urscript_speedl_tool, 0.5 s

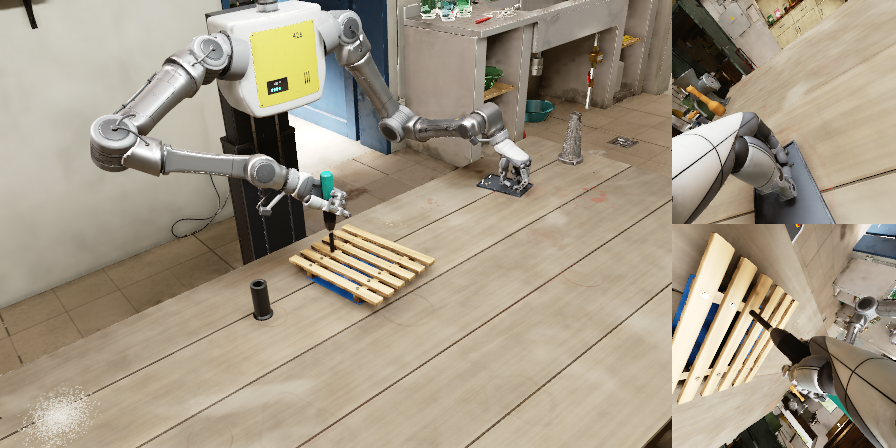R -22 703 1271, 85 28 -44, 26 49 83, 0, tips 25 83 120, 25 78 91, 6 49 78, -12 46 76. L 485 864 1653, 0 100 0, -77 1 63, 0, tips 18 -40 122, 19 -62 124, 6 -47 80, -11 -44 71. Base. Camera 876, -4 50 87, 100 7 0

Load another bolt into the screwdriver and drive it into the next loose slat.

speedl(in_tool([0.000, 0.000, 0.000, 0.00, 0.00, 0.00]), a=5) # right
rq_move(255) # right
set_thumb([0.000, 0.000, 0.000]) # right
set_index([0.000, 0.000, 0.000]) # right
set_middle([0.000, 0.000, 0.000]) # right
set_ring([0.000, 0.000, 0.000]) # right
speedl(in_tool([0.001, 0.000, 0.013, 0.00, 0.00, 0.00]), a=5) # left
rq_move(255) # left
set_thumb([0.000, 0.000, 0.000]) # left
set_index([0.000, 0.000, 0.000]) # left
set_middle([0.000, 0.000, 0.000]) # left
set_ring([0.000, 0.000, 0.000]) # left
set_base([0.000, 0.000, 0.000])
